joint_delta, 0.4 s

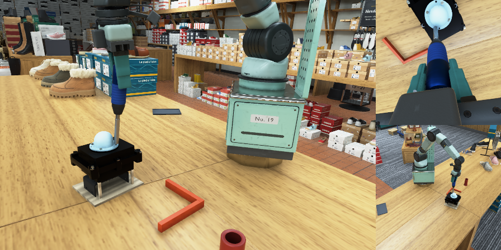R joints -38 32 11 96 -10 60 13, 344 303 286, -4 -12 -99, 64 -77 6, 34. Camera 81 870 389, 17 -93 -32, -98 -19 4

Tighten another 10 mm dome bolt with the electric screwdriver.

R530541512429529571455490
